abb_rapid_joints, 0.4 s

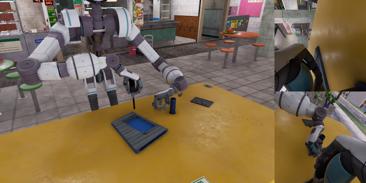R joints 80 38 -84 126 52 -57 27, 490 84 943, -2 5 -100, 44 90 3, 24, tips 21 30 153, 34 72 154, 8 77 153. L joints 22 41 -13 97 104 -75 -150, 579 230 807, 59 -59 -55, 71 71 0, 0, tips 25 -50 133, 28 -66 134, 9 -56 80. Torso joints 519. Base. Camera 1529 -368 1458, -83 38 -42, 43 90 -3
T_ROB_R: MoveAbsJ [79.6,37.9,-83.6,125.7,51.6,-57.2,26.6], vmax, fine, tool0;
T_ROB_R: g_MoveTo 23.9;
T_ROB_R: Set_thumb [20.5,30.3,152.7];
T_ROB_R: Set_index [34.4,72.3,154.3];
T_ROB_R: Set_middle [7.7,76.7,153.5];
T_ROB_L: MoveAbsJ [21.8,41.4,-13.3,96.7,104.3,-74.7,-150.0], vmax, fine, tool0;
T_ROB_L: g_MoveTo 0.0;
T_ROB_L: Set_thumb [24.6,-49.8,132.7];
T_ROB_L: Set_index [27.8,-65.6,134.5];
T_ROB_L: Set_middle [8.9,-55.8,80.4];
Set_torso [518.5];
Set_base [0.0,0.0,0.0];

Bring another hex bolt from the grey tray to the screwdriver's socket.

T_ROB_R: MoveAbsJ [83.4,39.2,-85.3,121.8,65.9,-45.3,3.5], vmax, fine, tool0;
T_ROB_R: g_MoveTo 8.5;
T_ROB_R: Set_thumb [25.0,63.3,142.1];
T_ROB_R: Set_index [31.0,57.9,148.0];
T_ROB_R: Set_middle [7.4,61.3,146.6];
T_ROB_L: MoveAbsJ [21.7,41.4,-13.3,96.6,104.3,-74.7,-150.0], vmax, fine, tool0;
T_ROB_L: Set_thumb [25.4,-52.0,131.4];
T_ROB_L: Set_index [28.4,-63.0,133.0];
T_ROB_L: Set_middle [8.9,-55.8,79.9];
Set_base [0.1,-0.1,0.0];
